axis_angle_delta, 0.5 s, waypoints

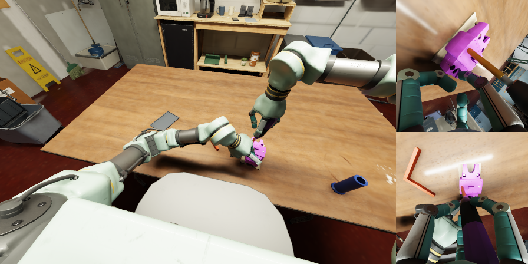R 471 -137 184, 1 -2 -100, -70 -72 1, 29, tips 0 -14 147, 24 13 147, -23 13 147. L 424 -145 74, 23 -64 -73, 88 -18 43, 9, tips 0 0 147, 16 -10 109, -16 -10 109. Base. Camera 101 16 566, 61 14 -78, 22 -98 0

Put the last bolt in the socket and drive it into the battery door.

right gripper: 2.3; thumb: 0.0 0.9 0.0; index: 0.0 0.0 0.0; middle: 0.0 0.1 0.0
left position: 0.0 0.0 0.0; gripper: 1.0; thumb: 0.0 0.0 0.0; index: 0.0 0.1 0.0; middle: 0.0 0.0 0.1
base: 0.0 0.0 0.0
